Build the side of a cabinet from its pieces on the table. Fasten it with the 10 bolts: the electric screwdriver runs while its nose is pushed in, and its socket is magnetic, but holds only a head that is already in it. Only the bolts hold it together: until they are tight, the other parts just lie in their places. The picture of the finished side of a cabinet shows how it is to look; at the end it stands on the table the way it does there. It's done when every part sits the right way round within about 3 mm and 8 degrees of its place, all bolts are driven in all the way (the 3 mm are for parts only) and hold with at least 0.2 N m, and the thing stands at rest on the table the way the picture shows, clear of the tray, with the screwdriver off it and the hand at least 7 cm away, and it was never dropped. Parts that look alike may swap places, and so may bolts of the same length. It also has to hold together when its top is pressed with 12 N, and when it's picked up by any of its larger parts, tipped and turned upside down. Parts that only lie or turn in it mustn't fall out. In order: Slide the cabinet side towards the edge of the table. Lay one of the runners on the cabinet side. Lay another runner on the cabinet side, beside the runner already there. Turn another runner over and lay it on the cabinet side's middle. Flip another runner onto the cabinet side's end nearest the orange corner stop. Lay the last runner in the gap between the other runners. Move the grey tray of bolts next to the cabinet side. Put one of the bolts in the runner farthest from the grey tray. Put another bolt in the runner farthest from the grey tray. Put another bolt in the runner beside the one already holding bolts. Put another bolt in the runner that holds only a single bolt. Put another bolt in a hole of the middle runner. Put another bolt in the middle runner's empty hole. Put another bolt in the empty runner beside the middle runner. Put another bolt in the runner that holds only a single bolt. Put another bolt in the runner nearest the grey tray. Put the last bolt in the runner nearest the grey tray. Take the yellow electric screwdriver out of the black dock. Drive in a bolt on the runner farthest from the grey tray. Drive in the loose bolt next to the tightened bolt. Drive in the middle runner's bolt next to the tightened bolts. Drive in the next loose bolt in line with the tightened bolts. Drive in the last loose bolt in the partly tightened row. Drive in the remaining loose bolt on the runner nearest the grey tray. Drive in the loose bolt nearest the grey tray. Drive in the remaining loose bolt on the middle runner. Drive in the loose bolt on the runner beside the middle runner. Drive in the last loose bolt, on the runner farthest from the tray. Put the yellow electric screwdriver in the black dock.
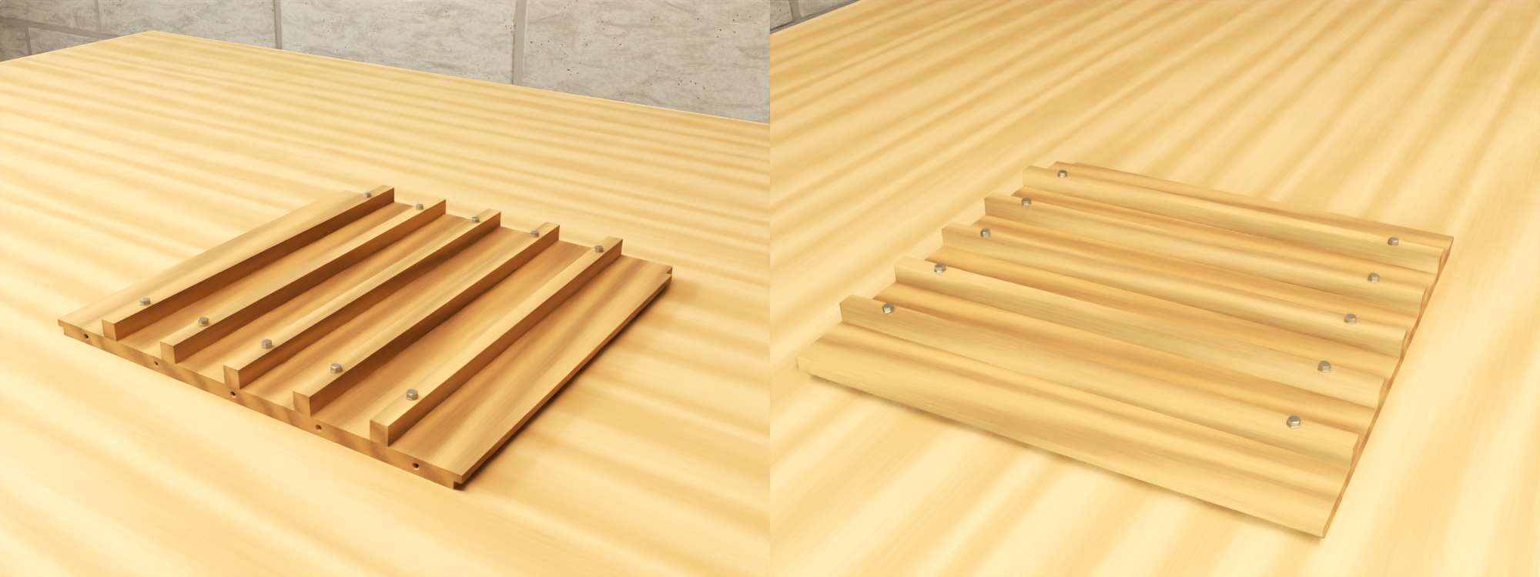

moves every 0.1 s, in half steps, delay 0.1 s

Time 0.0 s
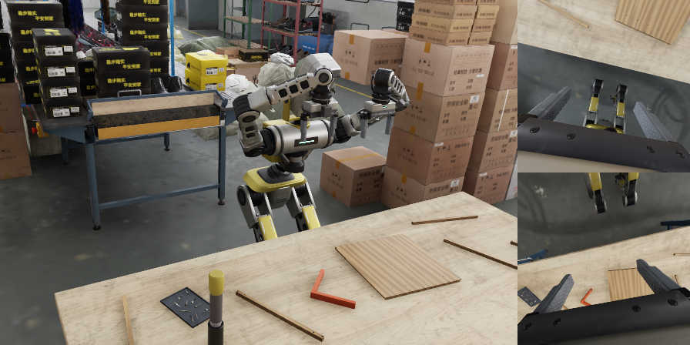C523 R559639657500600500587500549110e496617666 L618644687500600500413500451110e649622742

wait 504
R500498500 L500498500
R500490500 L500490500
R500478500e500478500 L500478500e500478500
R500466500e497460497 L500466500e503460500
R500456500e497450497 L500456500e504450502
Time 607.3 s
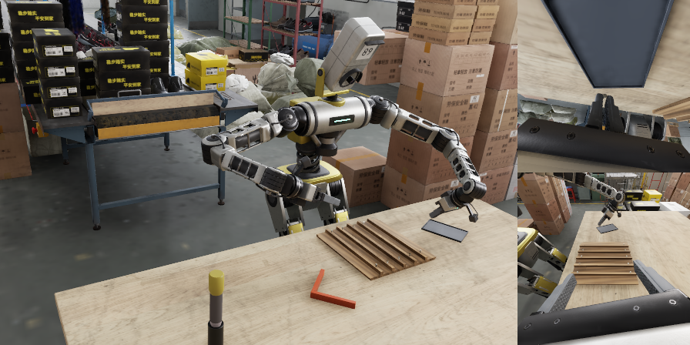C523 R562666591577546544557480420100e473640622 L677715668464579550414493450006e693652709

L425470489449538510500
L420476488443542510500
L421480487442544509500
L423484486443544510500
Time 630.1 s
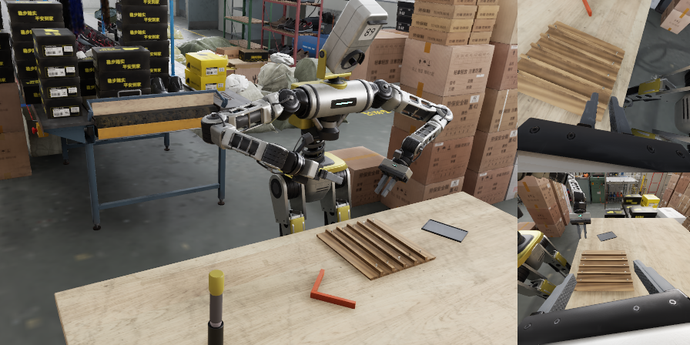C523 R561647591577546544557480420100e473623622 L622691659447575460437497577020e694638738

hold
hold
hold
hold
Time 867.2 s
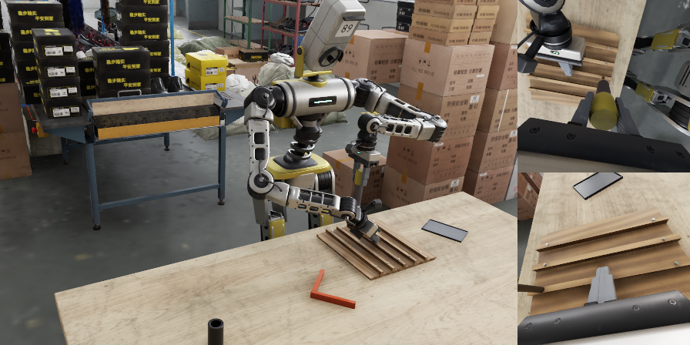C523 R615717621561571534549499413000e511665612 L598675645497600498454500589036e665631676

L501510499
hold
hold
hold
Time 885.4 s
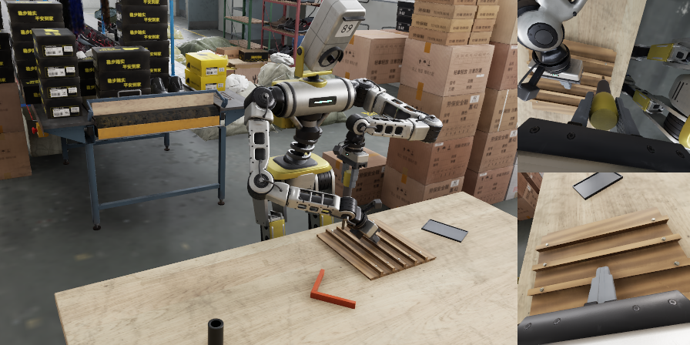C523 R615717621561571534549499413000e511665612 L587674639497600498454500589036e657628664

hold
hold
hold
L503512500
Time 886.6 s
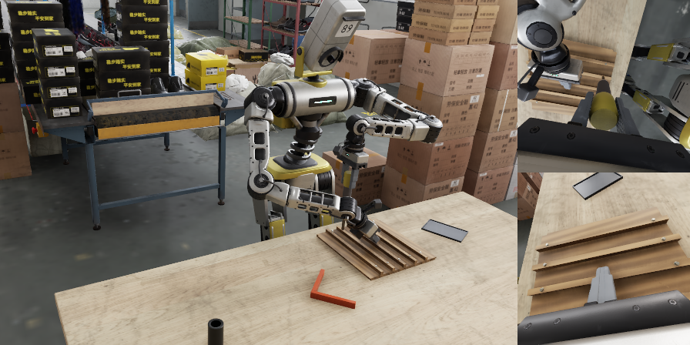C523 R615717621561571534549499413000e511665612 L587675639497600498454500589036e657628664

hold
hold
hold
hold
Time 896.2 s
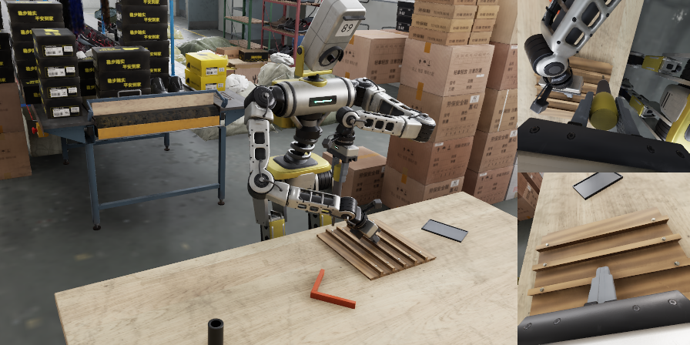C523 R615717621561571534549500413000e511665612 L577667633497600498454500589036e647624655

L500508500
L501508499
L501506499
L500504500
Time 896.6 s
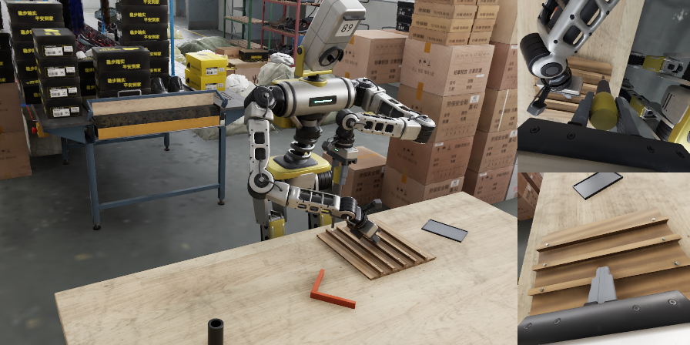C523 R615717621561571534549500413000e511665612 L577669633497600498454500589036e647626655

L500504500
L500506500
L501506499
L501504499
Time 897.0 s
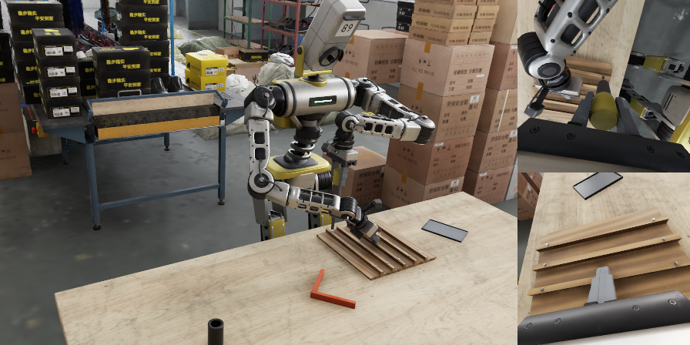C523 R615717621561571534549500413000e511665612 L577671633497600498454500589036e647626656

L501504499
L500504500
L500506500
L500506500
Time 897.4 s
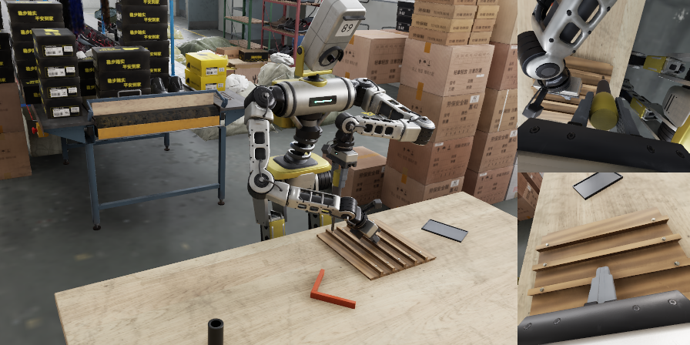C523 R615717621561571534549499413000e511665612 L577672633497600498454500589036e647627656

L501508499
L501508499
L500508500
L501510501
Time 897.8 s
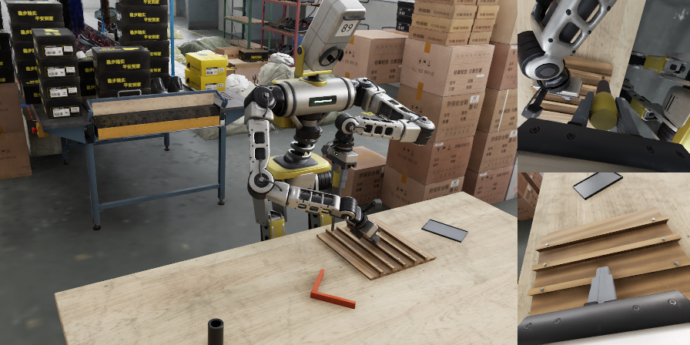C523 R615717621561571534549499413000e511665612 L577672633497600498454500589036e647627656

hold
hold
L501508499
L501510499
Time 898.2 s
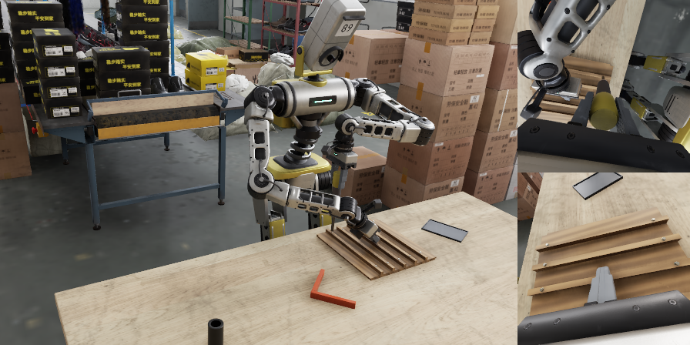C523 R615717621561571534549499413000e511665612 L577673633497600498454500589036e647628656

hold
hold
L503510500
hold
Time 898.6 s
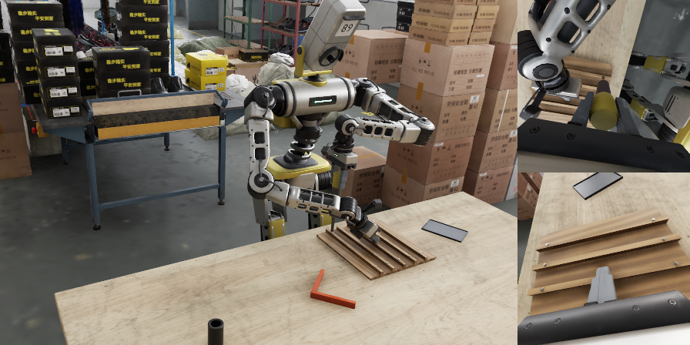C523 R615717621561571534549499413000e511665612 L577673633497600498454500589036e647628656

L501510499
L500510500
hold
L503510500
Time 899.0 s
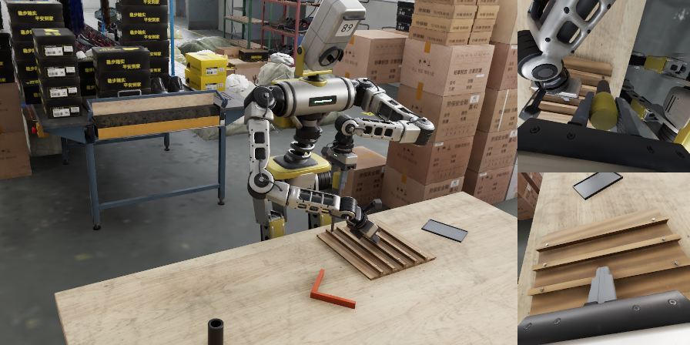C523 R615717621561571534549499413000e511665612 L577674633497600498454500589036e647628656

hold
L503510500
hold
hold
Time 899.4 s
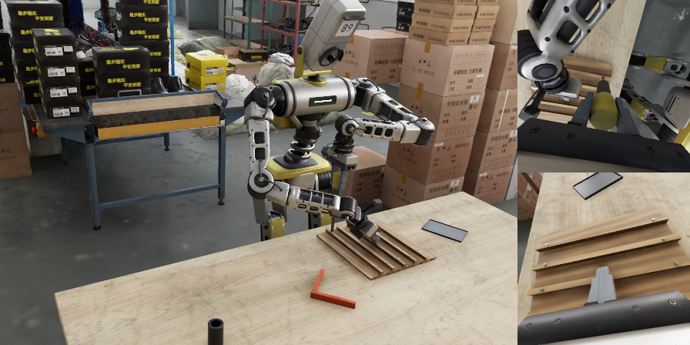C523 R615717621561571534549499413000e511665612 L577674633497600498454500589036e647628656

L501512499
hold
hold
L501510501
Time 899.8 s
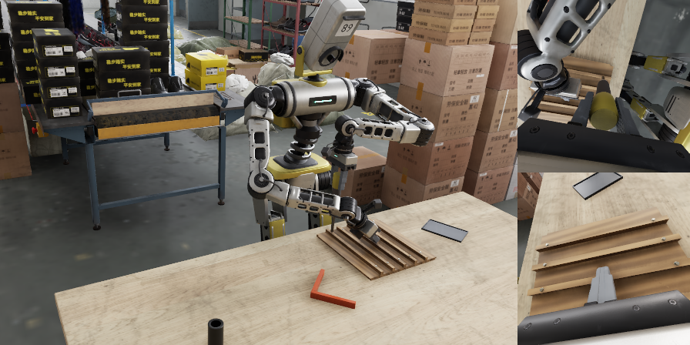C523 R615717621561571534549499413000e511665612 L577674633497600498454500589036e647628656

hold
hold
hold
hold
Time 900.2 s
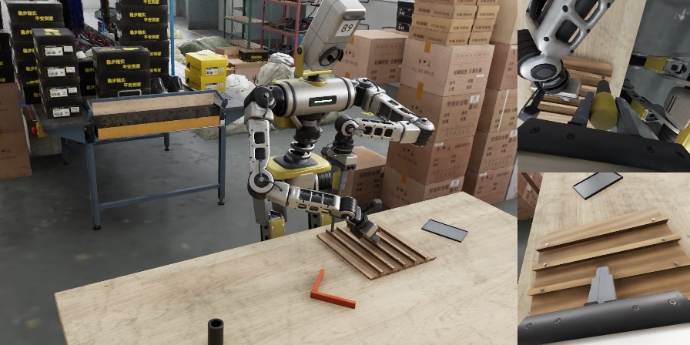C523 R615717621561571534549499413000e511665612 L577674633497600498454500589036e647628656

L501510499
hold
hold
L503510500
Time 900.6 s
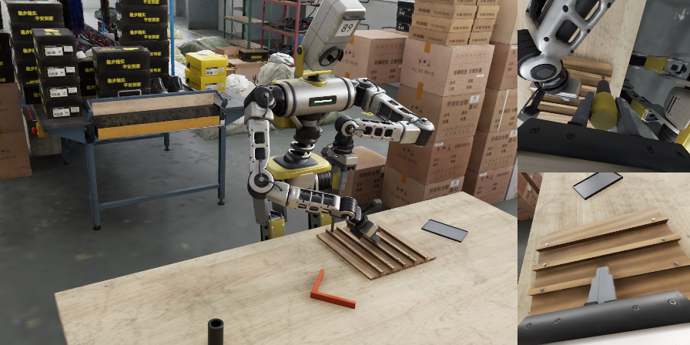C523 R615717621561571534549499413000e511665612 L577674633497600498454500589036e647628656

hold
hold
L501510499
hold
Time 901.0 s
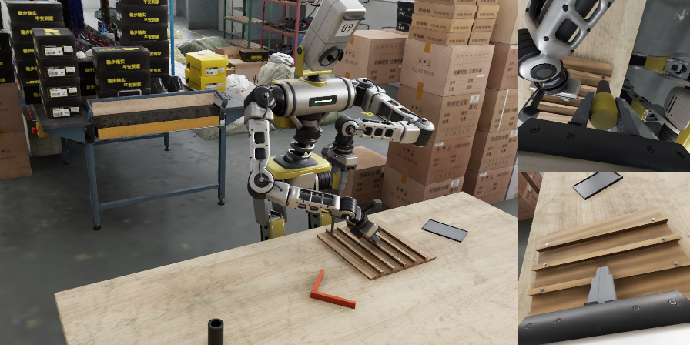C523 R615717621561571534549499413000e511665612 L577674633496600498454500589036e647629656

L500510500
hold
L503512500
hold
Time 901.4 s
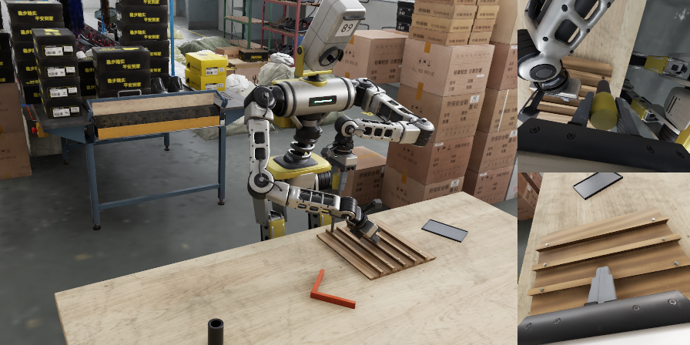C523 R615717621561571534549499413000e511665612 L577675633497600498454500589036e647629656

hold
L500510500
hold
L501510499
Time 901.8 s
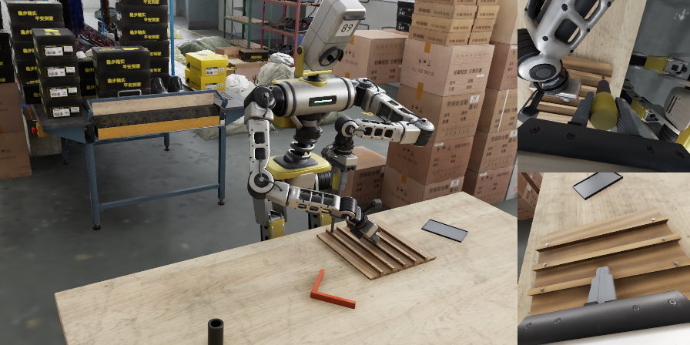C523 R615717621561571534549499413000e511665612 L577675633497600498454500589036e647629656

hold
L503510500
hold
hold
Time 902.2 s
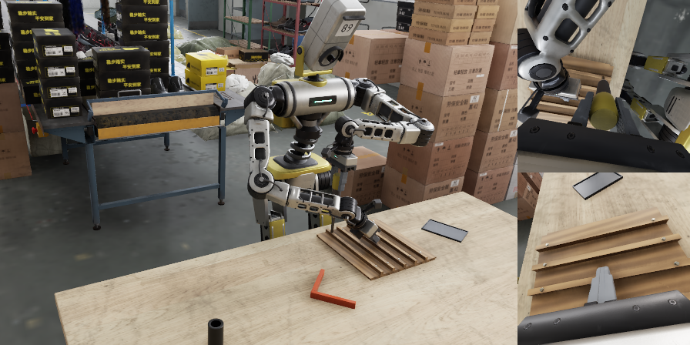C523 R615717621561571534549499413000e511665612 L577675633496600498454500589036e647629656

hold
hold
Le483566514
hold
hold
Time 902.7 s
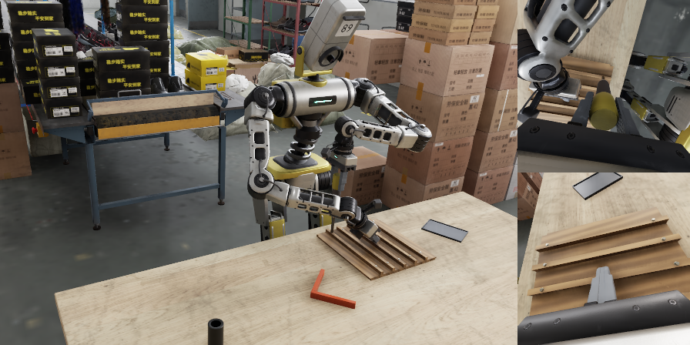C523 R615717621561571534549499413000e511665612 L577675633497600498454500589036e646634657

hold
hold
hold
hold
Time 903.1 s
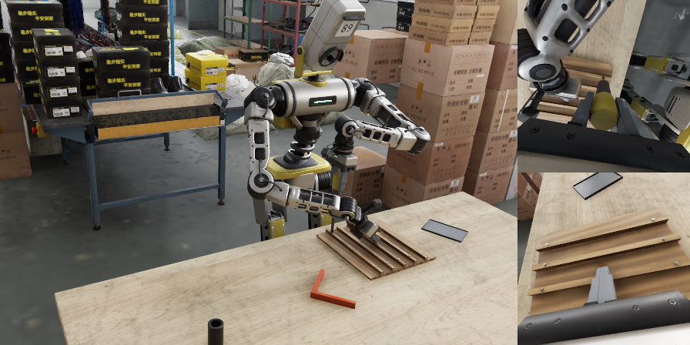C523 R615717621561571534549499413000e511665612 L577675633497600498454500589036e645637658

hold
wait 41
L501508501e504494499
L501502501
L501490501e506478494
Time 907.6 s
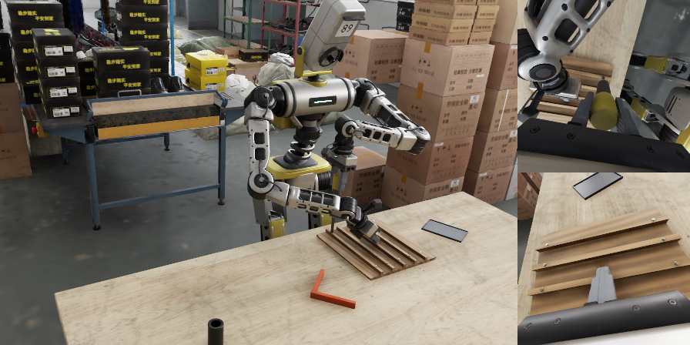C523 R615717621561571534549499413000e511665612 L577675633497600498454500589036e645636658

L506482503e509466495
L515476507e518458499
L529468513e531456509
L548468526
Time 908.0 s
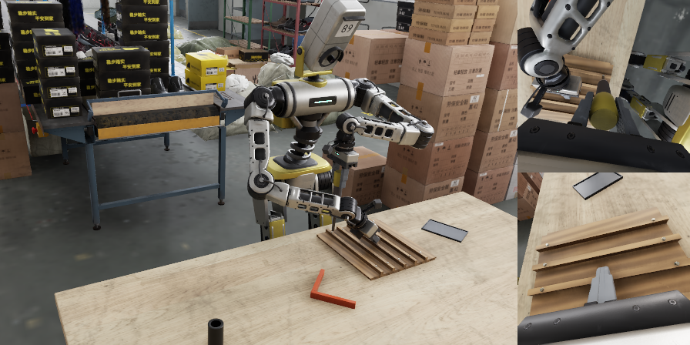C523 R615717621561571534549499413000e511665612 L578671634497600498454500589036e648629657

R500506500 L564470538
R499496499 L580474543
R496484498 L587476541
R493466496e489486483 L588476546
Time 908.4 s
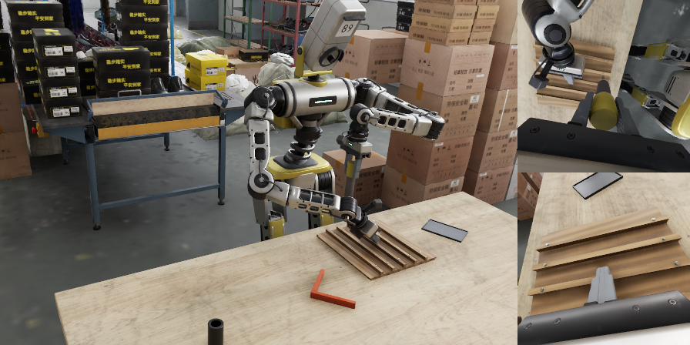C523 R615717621561572534549500413000e510665611 L594665643496600498454500589036e664624671

R485452493 L587474547501500499500
R475442488 L583472546
R466438482499498499500 L581472538
R458444476494494497500 L583470523501500499500
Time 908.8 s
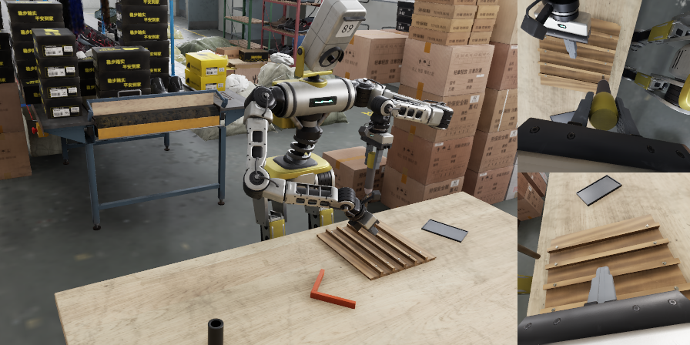C523 R611707619561572533549499413000e506661608 L611660652496600498454500589036e674621687

R450450471489488494500 L585466505
R434456466482480493500 L587462483502500496500e513472554
R422462464476476490500e425460489 L588462471502498496500
R413468461473474487500 L590468467e505484523
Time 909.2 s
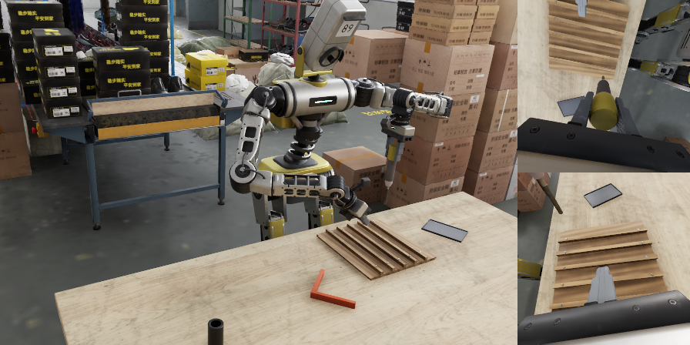C523 R600696613561573532556490418000e495654604 L629653653497600499454499589036e679616704

R409474457471472487500e414464502 L588476468501498499500
R409476454469472485500 L577482470502500496500
R409484457471472487500 L558490477
R407490461472472488500 L536496485
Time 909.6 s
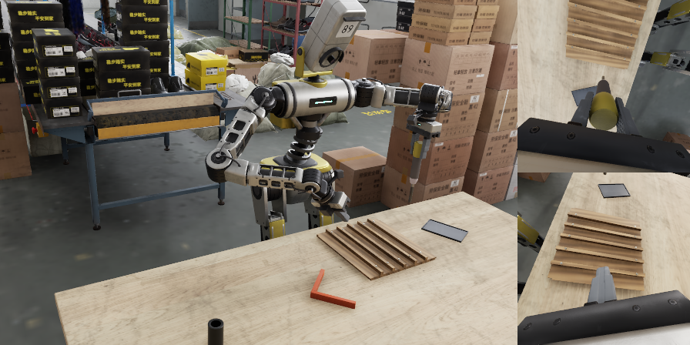C523 R577689602562573528570464438000e471643606 L650647646499600501454499589036e679613708

R409490463471470487500 L519498490
R407494461471470487500
R409498460471472487500
R417500463473476487500 L499498499
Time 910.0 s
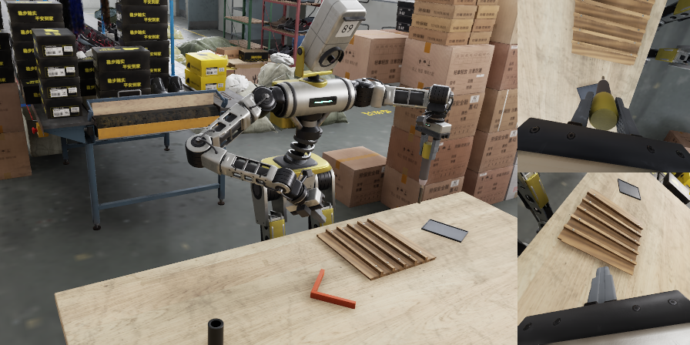C523 R560687595563573526576448461000e460636611 L653647644499600501454499589036e679613708

R430502470478478488500 L500498500500498500500
R450504479483484494500 L500498500
R471502487490490496500
R487500493496496498500
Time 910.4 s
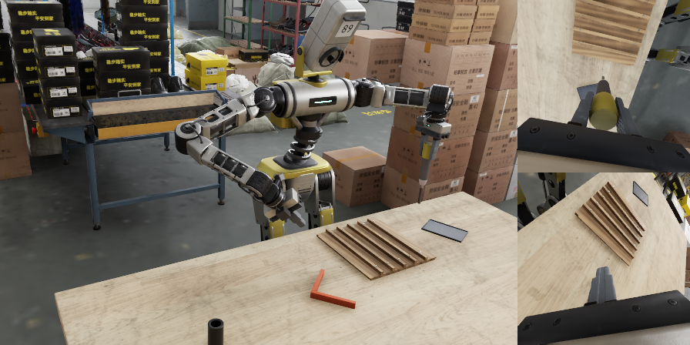C523 R544687588566572524576437483000e452629616 L653647644499600501453499588036e679613708

hold
hold
hold
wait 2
B499500499
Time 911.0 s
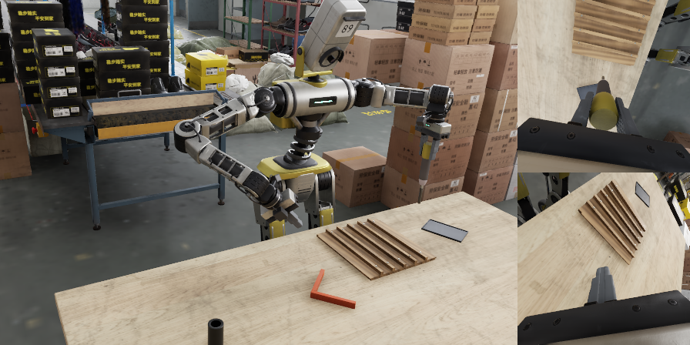C523 R543687587566572524575436485000e451628617 L653647644499600501453499588036e679613708

R496500501 L497498494500502500500 B495500492
R484500501500504500500 L492498486500504500500 B489500480
R467500504499508499500 L482496476499508499500 B482501467
R459500506499510499500 L475494468499510499500 B475501456
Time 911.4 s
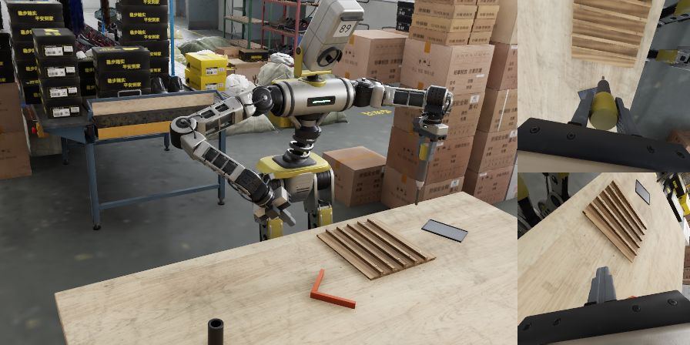C523 R535687591567572520574436481000e447627622 L648647640499600501459499591036e678613704

R457500508500510500500 L472496468500510500500 B469501446
R462500509500510500500 L474498473500508500500 B464502438
R466500511500508500500 L475498477500508500500 B461503431
R474498511500506500500 L479496481500508500500 B459503427
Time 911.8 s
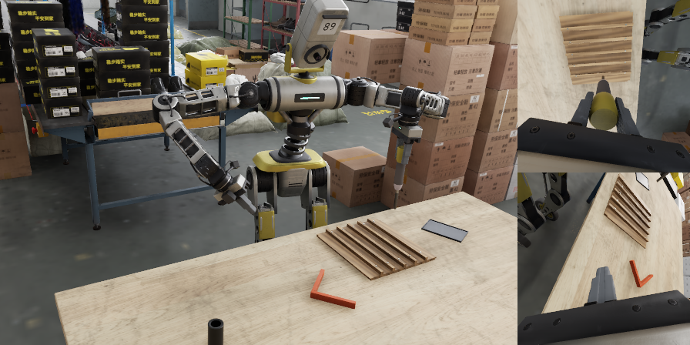C523 R502688611570572502567436463000e427618656 L624647631500600501482499598036e669613687

R481500510500506500500 L483496486 B458503425
R487500507 L487498493499502499500 B458503425
B459503427
R501500499 L503498503 B461502432
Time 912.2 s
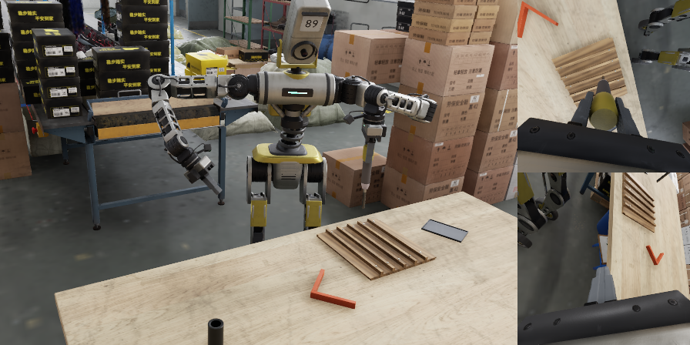C523 R473687644568571484555436447000e413612705 L596647632501600501508499600036e653613674

R510500493500498500500 L513498505501498501500 B465502439
R516500488500494500500 L520498506501496501500 B470502447
R522500482500492500500 L527498508500494500500 B476501456
R525500476500492500500 L532500511500492500500 B482500467
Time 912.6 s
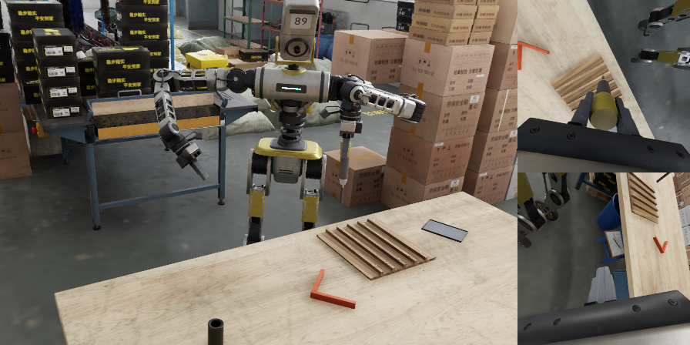C523 R460687671565571474547435439000e410615745 L580647639500600501524499597036e642613671

R525502474500492500500 L537500512500490500500 B489500480
R529502469501490501500e503538469 L539498512500490500500 B496500491
R529500472501490501500 L538498511500492500500 B504500493
R516500485 L521498505500494500500 B513500486
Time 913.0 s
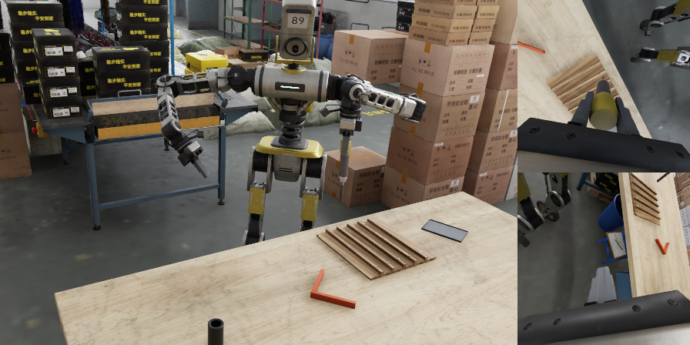C523 R463687673565572475548436440000e412623754 L583647644500600500523500597036e643614675

R497502503500502500500 L494498497500500500500 B521500475
R483502514500506500500 L476500490501506499500 B529499463
R477502522501508499500 L466498488501508499500 B537498453
R478500526501508499500 L465498489500508500500 B544498445
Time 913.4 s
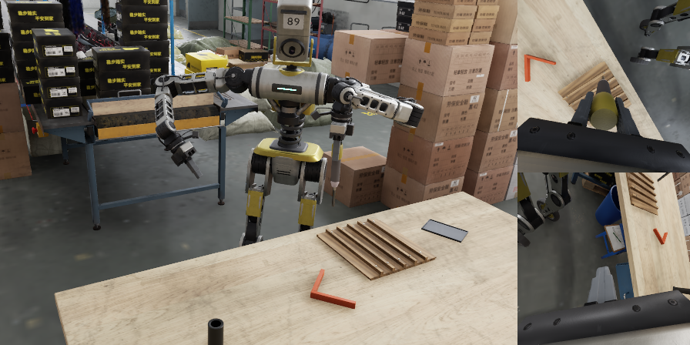C523 R453687671562572468541436435000e410623755 L570647630500600501532499595036e636614659

R483500525500508500500 L469498491499508501500 B550497438
R488500522500508500500 L475498494499508501500 B554496432
R490502518499506499500 L475498497500506500500 B558496428
R491502517499504499500 L477498500500506500500 B561496424
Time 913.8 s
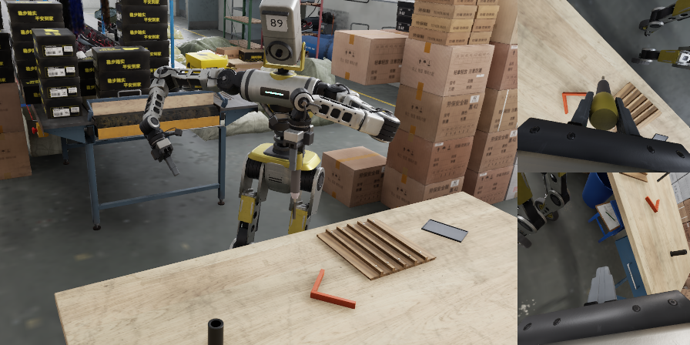C523 R427687675550572452521436426000e407615765 L527647602500600501558499582036e595614610

R495500513500504500500 L486498500 B562496422
R498500510 L490496501500502500500 B562495422
L494496503 B561495424
L500498503 B559496426
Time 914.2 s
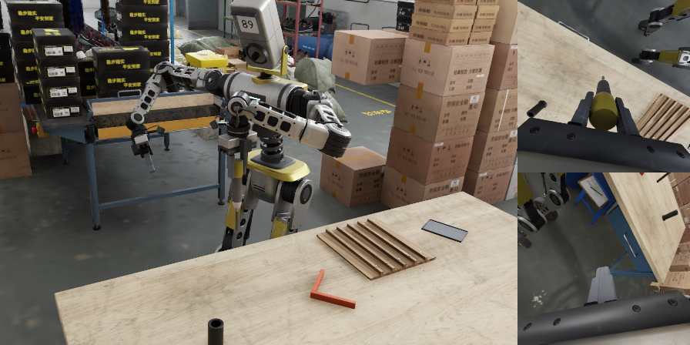C523 R406687679538572442503436424000e407613770 L486647585500600501575499566036e560614583

R500500497 L506498500 B555497431
R502500490500498500500 L511496497500498500500 B550497437
R500500486500496500500 L517496498500496500500 B545497444
R499500482500494500500 L520498495500494500500 B539498451
